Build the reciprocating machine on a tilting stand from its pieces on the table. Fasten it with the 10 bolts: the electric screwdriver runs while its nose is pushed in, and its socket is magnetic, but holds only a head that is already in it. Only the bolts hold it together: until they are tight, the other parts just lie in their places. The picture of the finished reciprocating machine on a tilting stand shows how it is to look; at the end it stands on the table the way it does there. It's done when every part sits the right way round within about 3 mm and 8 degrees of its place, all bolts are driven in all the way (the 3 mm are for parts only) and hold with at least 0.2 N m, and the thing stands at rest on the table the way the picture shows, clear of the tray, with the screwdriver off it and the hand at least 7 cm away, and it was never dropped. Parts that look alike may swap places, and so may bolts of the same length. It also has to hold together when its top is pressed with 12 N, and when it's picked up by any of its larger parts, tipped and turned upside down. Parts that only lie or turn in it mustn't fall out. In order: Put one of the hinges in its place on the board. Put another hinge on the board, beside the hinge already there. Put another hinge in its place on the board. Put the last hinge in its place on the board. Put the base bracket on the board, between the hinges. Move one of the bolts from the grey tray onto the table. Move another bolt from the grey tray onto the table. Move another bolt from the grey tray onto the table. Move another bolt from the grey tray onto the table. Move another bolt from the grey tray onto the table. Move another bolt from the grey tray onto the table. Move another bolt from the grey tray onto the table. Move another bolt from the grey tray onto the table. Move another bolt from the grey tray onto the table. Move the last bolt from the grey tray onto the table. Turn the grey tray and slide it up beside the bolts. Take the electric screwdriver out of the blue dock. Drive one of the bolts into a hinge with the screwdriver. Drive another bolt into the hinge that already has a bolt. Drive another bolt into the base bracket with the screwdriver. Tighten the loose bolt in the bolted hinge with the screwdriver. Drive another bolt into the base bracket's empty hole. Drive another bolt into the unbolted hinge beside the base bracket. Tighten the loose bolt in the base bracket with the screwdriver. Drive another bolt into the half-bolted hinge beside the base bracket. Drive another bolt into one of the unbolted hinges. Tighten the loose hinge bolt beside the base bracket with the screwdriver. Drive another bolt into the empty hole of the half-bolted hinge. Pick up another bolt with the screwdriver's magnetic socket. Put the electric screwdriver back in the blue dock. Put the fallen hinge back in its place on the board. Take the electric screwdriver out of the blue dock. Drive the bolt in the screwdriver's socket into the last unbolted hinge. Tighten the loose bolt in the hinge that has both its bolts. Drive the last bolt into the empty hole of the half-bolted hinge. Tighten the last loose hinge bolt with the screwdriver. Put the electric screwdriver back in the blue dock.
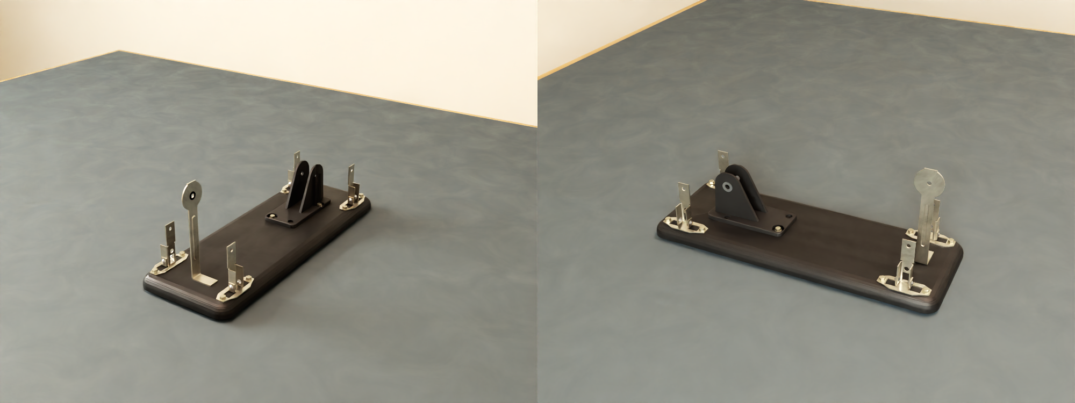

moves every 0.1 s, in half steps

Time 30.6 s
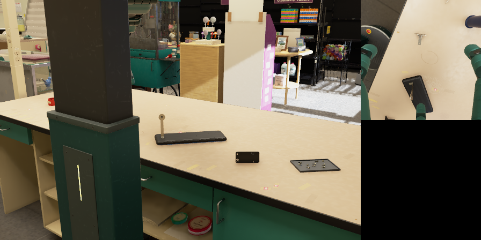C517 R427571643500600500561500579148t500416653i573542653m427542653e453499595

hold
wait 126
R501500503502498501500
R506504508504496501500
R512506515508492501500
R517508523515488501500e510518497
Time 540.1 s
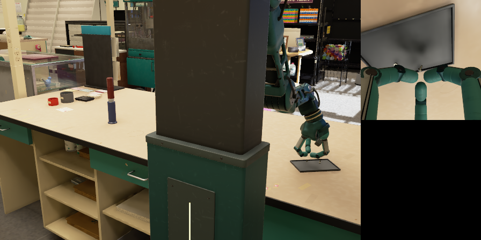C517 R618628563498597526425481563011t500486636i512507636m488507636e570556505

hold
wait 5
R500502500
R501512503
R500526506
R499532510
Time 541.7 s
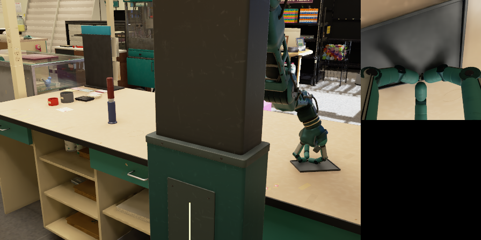C517 R618634565498597526424482563011t500487635i512507636m488507636e572553510

Rt500500501i498499499m502499499
R499498497t500501500i498499498
Rt500501500i498499498m502499499
R500504500t500501500i498499499
hold
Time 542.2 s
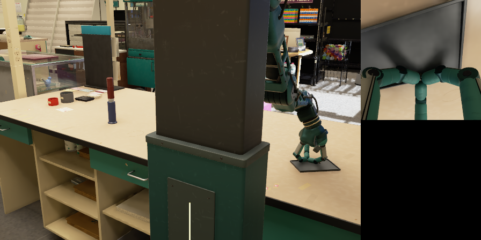C517 R618635565498597526424482563004t500490635i509505635m491505635e572553509

R500498500
hold
Rt500501500m501499500
hold
Ri499499500
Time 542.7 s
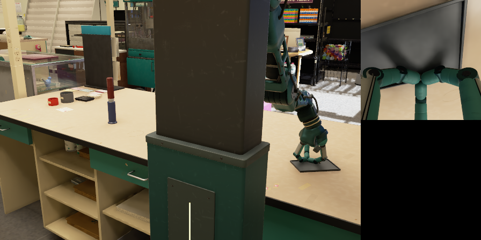C517 R618634565498597526424481563004t500489636i509505635m492505635e572553509

hold
hold
Ri498499499
hold
hold
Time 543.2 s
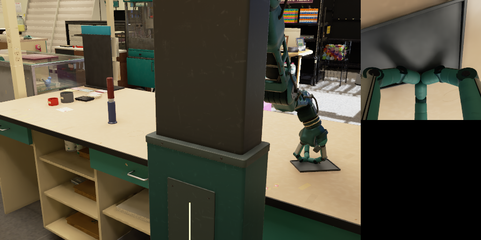C517 R618634565498597526424481563003t500489636i508505635m492505635e572553509

hold
hold
hold
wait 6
R499500496
R498500489
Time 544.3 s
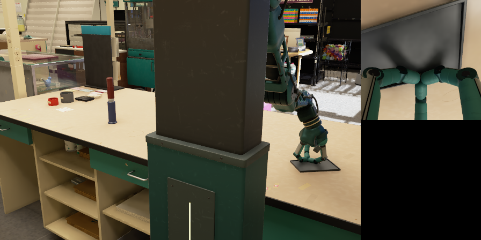C517 R618634564498597526424482563003t500489636i508505635m492505635e571553509

R495502483t500502499
R496502482
R496502482
R496502482
R496502486
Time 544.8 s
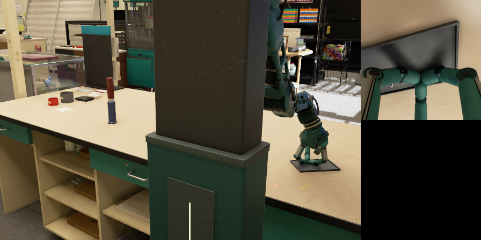C517 R617634559498597526424482563003t500489636i508505635m492505635e569557504

R499502491
R499502497
hold
hold
hold
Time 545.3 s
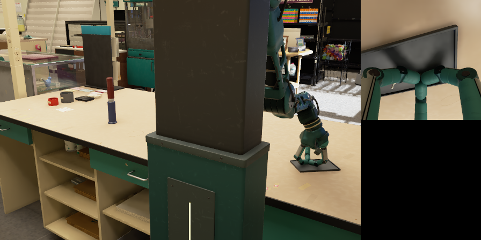C517 R617634559498597526424482563003t500490636i508505635m492505635e568558503

hold
hold
hold
R500502500
hold
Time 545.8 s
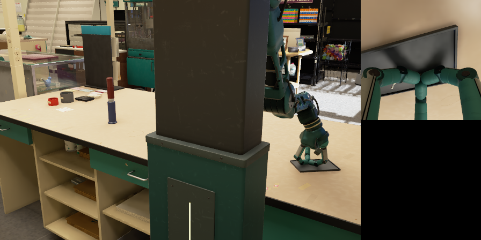C517 R617634559498597526424482563003t500490636i508505635m492505635e568558503

hold
Rt500501499
Rt500501500i499500500
Rt500499500i501500500m499500500
Rt500498500i501501500m499501500
Rt500497500i502501500m498501500
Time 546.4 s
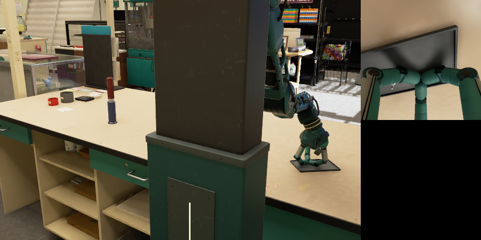C517 R617635559498597526424482563004t500489635i509505635m491505635e568558503

Rt500496501i503502500m497502500
hold
Rt500497501
hold
Rt500497502
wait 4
Rt500497502
hold
hold
R500496500t500497503
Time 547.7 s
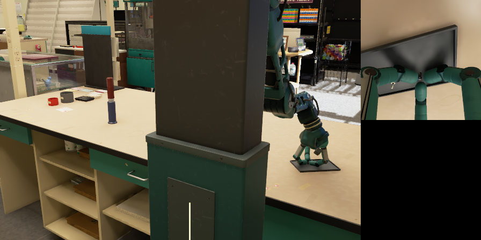C517 R617634559498597526424482563011t500486635i512507636m489507635e568558503

R500484500e501482498
R500466500e500462500
R502452501t500501499e502446501
R500448500t500502499m499501501e500446500
R500452500i501500501e500450500
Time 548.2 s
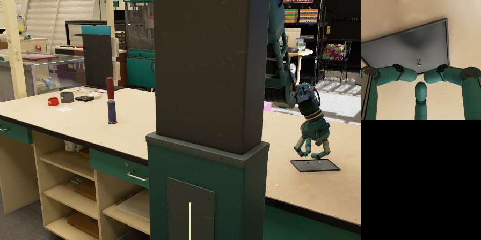C517 R617625559498597526424482563012t500484637i512507636m489507635e568549503

R500464500t500501499e500458500
R500482500
hold
hold
hold
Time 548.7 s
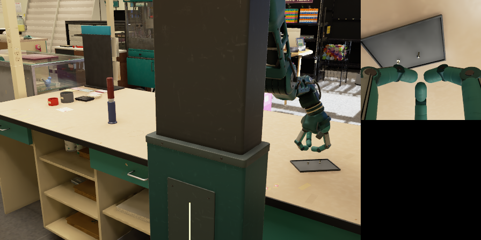C517 R617620559498597526424481563012t500485636i512507636m488507636e568544503

hold
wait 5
Rt500499500i501501500m499501500
R500500500500494500500t500498500i502501500m498501500
R500500500499486497500
R500498500497478497500
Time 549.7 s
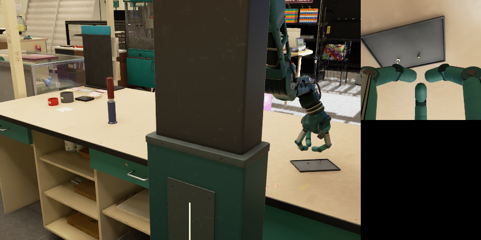C517 R617620559497597525421482559016t500484636i514508636m486508636e568544502

R500498500495470496500
R500498500496466494500
R500498500496464494500
R500498500496464494500
R500500500496464494500
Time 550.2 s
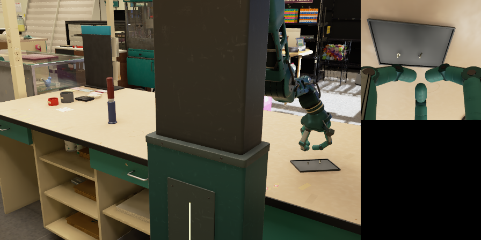C517 R617620559494598519405489530017t500483636i514508636m486508636e567546500

R500498500496462494500
R500498500496462494500
R501498498495464496500
R501500498495464496500
R502500501496464494500
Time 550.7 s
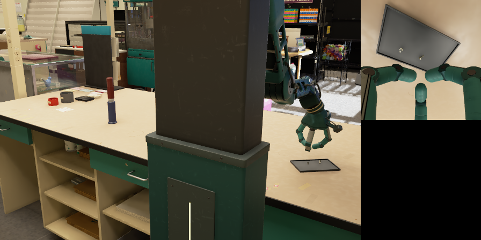C517 R617619558493599512400494496017t500483636i514508636m486508636e566547498

R499498502496464494500
R499496502496464494500
R500498500498462495500
R500500500495462496500
R500500500495464496500
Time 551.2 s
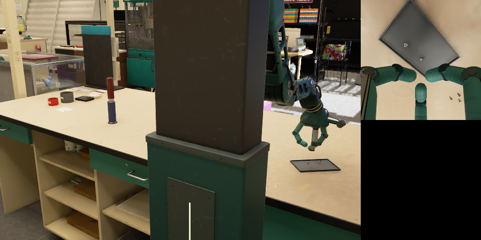C517 R617619558495600506408497462017t500483636i514508636m486508636e565548496

R500498500496464494500
R501498498496464494500
R500498500496464494500
R500498500497466497500
R500506500497472497500
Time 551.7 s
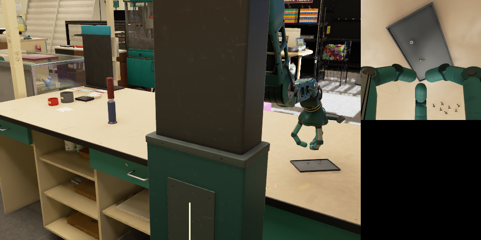C517 R617619558498600501423499437017t500483636i514508636m486508636e565549495

R500514500499482497500
R500516500498492499500
R500508500500498500500
hold
hold
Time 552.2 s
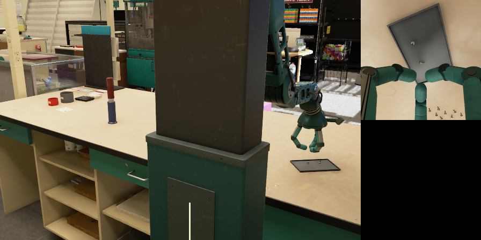C517 R617621558499600500428500430017t500483636i514508636m486508636e565549495

hold
hold
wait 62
R500498500503506503500
R503494499509516510500
R503490497519528519500
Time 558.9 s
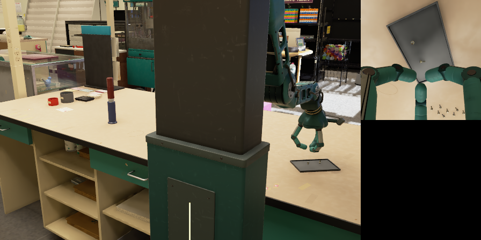C517 R617621558496600504425500434017t500483636i514508636m486508636e565549494

R502488494526540528500
R502486494529548532500
R501484496529550532500
R501484496529550532500
R501486496530550534500
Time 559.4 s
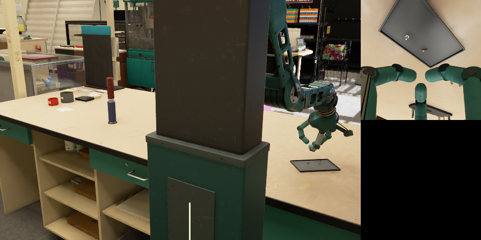C517 R617616558477591535405488470017t500483636i514508636m486508636e566551488

R501486498530550534500
R499486496530550534500
R499488496528550533500
R499488496528550533500
R499486497528550533500
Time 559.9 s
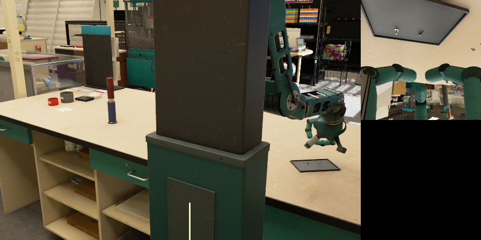C517 R617612558476568569408461508017t500483636i514508636m486508636e563554481

R497488497528550535500
R496488499528550535500
R497492497528550535500
R496494499528552535500
R498498499528552535500
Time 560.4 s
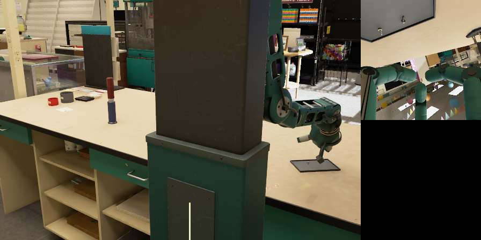C517 R617609558496543590437429531017t500483636i514508636m486508636e555556474

R496502499526550535500
R496502499526550535500
R496502501526552535500
R497500501527552537500
R497500501527550537500
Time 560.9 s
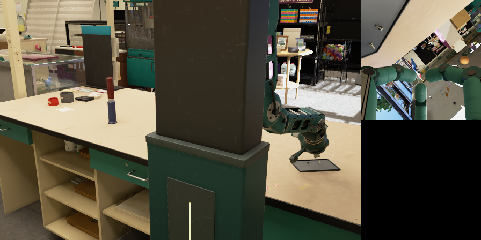C517 R617608558530525592480407531017t500483636i514508636m486508636e548557470

R497502501525550537500
R497500503525552537500
R497500503525552537500
R497500501525552538500
R497500501525552538500
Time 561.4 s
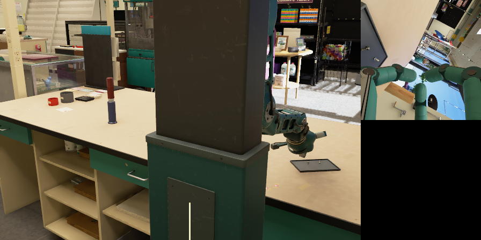C517 R617608558563521575523403508017t500483636i514508636m486508636e545558468

R497500503525550538500
R499498504523550538500
R499498502523552538500
R499498502523552538500
R499498504525552538500
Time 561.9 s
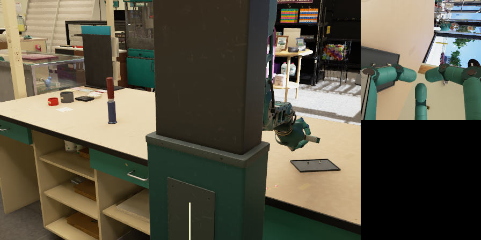C517 R617609558583534545550418470017t500483636i514508636m486508636e546557472

R501498504524552540500
R501502503522550540500
R501506503522550540500
R501510503522550540500
R501510503520552539500
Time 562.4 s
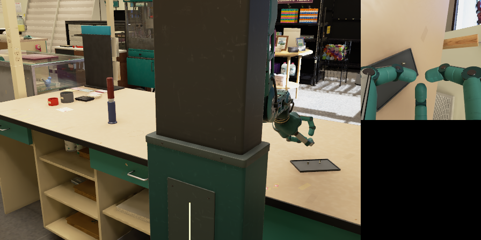C517 R617610558581556518552445435017t500483636i514508636m486508636e550556480

R502510501520552539500
R504510501520550539500
R504512501521550542500
R504512501521550542500
R502510501519550541500
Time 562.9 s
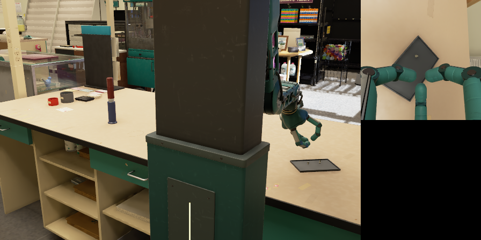C517 R617614558555583496525479406017t500483636i514508636m486508636e556553488

R502510501519550541500
R504510499519550541500
R504510499518550540500
R504510499518550540500
R504512499518546538500
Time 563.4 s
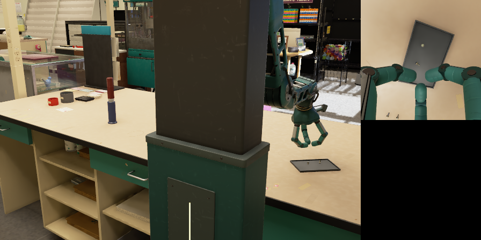C517 R617617558517598494483497401017t500483636i514508636m486508636e564550493

R503514499515536531500
R503520499508524520500
R501520498503514510500
hold
hold
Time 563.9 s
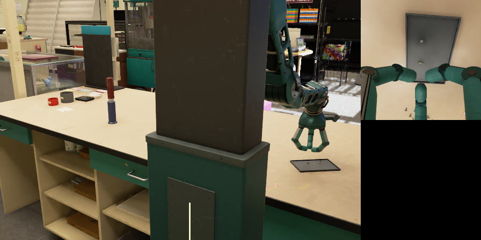C517 R617621558499600500463500407017t500483636i514508636m486508636e568548494

hold
hold
hold
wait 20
R500514500
R500532500502498501500
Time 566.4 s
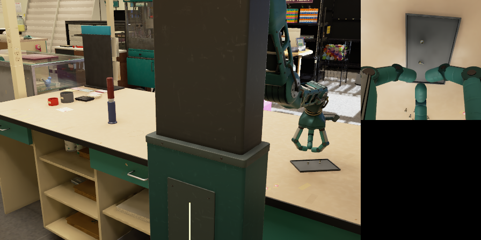C517 R617622558500600500464500407017t500483636i514508636m486508636e568548494

R499546502
R502550501500498500500
R500546500500498500500
R500538500
R500524500
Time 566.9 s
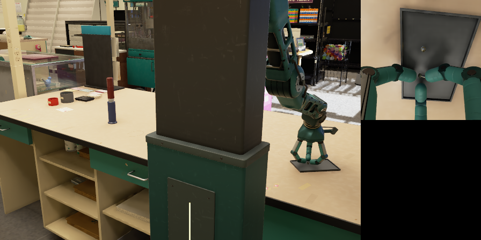C517 R617634558499600500465500406017t500483636i514508636m486508636e572545498

hold
hold
Rt500499501
Rt500504501i497498501m503498501
Rt500505501
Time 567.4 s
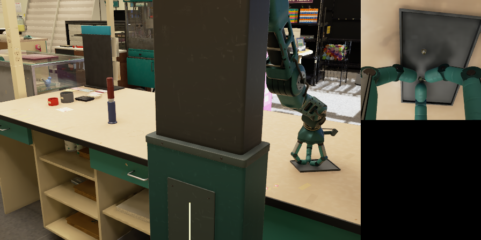C517 R617635558500600501465500406013t500485636i513507636m487507636e573544499

Ri496498500m504498500
Rt500505500i496498500m504498500
Rt500504500i496498500m504498500
Rt500504500i496498500m504498500
Rt500499500i500500501m500500501
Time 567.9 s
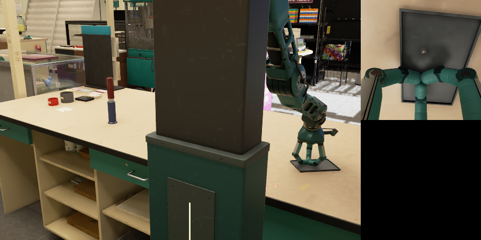C517 R617635558500600500465500406002t500492637i508505637m492505637e573544499

Rt500501499i498499498m502499498
R498504499t500502498i497498497m503498497
hold
hold
hold
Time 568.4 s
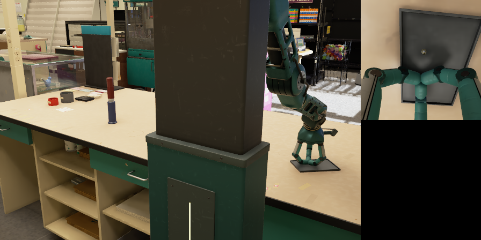C517 R617635558500600500465500406001t500491636i508505635m492505635e573544499

hold
Ri498498499
hold
R496486499500498500500t500503498i497498498m503498498
R494466498500494500500t500503499
R488464498500484500500i496498498
